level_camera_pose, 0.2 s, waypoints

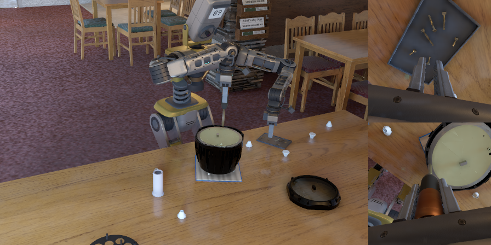R 190 695 1682, 0 100 0, -16 0 -99, 31. L 444 950 1850, 0 100 0, -23 0 -97, 14. Base. Camera 991, 1 44 90, 100 -2 0
R548674670500600500484500401031 L611737712500600500477500403014 B500500500

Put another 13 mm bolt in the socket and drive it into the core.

R548673670500600500484500401000 L611738712500600500477500403014
